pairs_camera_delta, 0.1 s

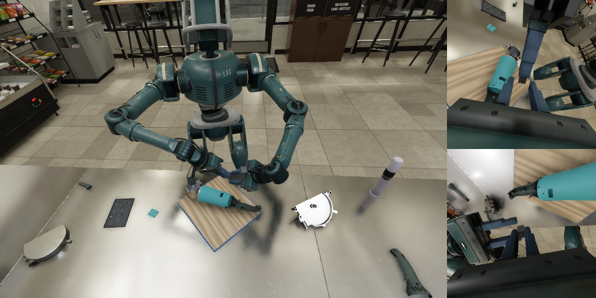R 8 104 863, 68 47 56, -69 16 71, 14. L 39 116 869, -67 17 72, 24 -87 43, 32. Base. Camera 1618, -6 -74 -67

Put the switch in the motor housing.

R: position x=+0 y=+0 z=+0 grip=-14 | L: position x=+0 y=+0 z=+0 grip=-32 | base forward=+0 left=+0 turn_left=+0.0
